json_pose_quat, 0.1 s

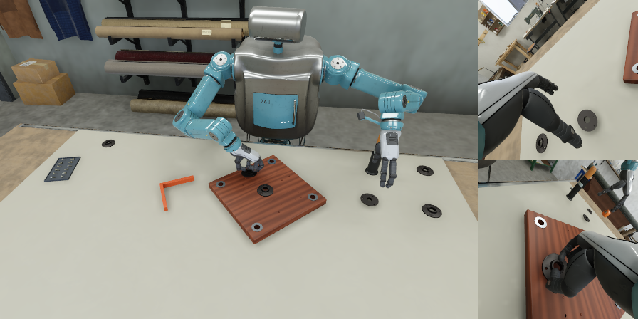R 512 -66 797, 0 -3 -100, -4 100 -3, 12, tips 17 29 107, 18 65 108, 6 45 63. L 565 375 902, 0 0 -100, -100 -8 0, 96, tips 15 12 123, 21 -106 124, 4 -106 125. Base. Camera 1351 72 1550, -76 -16 -63, -18 98 -3
{"right": {"position": [0.512, -0.066, 0.797], "rotation": [0.001, -0.018, 1.000, -0.016], "gripper": 0.012, "thumb": [0.017, 0.029, 0.107], "index": [0.018, 0.065, 0.108], "middle": [0.006, 0.045, 0.063]}, "left": {"position": [0.565, 0.375, 0.902], "rotation": [0.002, 0.736, -0.677, 0.002], "gripper": 0.096, "thumb": [0.015, 0.012, 0.123], "index": [0.021, -0.106, 0.124], "middle": [0.004, -0.106, 0.125]}, "base": [0.000, 0.000, 0.000]}

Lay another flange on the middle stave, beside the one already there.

{"right": {"position": [0.512, -0.065, 0.797], "rotation": [-0.014, -0.020, 0.999, -0.021], "gripper": 0.000, "thumb": [0.018, 0.034, 0.104], "index": [0.019, 0.060, 0.106]}, "left": {"rotation": [0.002, 0.737, -0.676, 0.002]}}
